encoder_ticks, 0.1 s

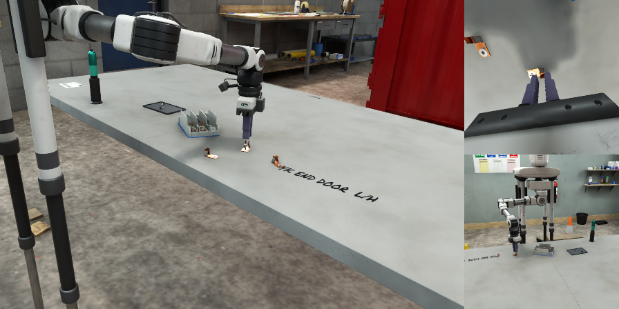R joints 86 89 -102 101 -93 77 -106, 651 -298 807, 2 2 -100, 86 51 3, 14. Torso joints 641. Base. Camera -193 -1081 1210, 65 65 -38, 72 -70 4
3032,3058,885,3193,991,2920,837,14,641,0,0,2048

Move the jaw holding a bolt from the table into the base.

3029,3058,884,3191,991,2921,838,14,641,0,0,2048
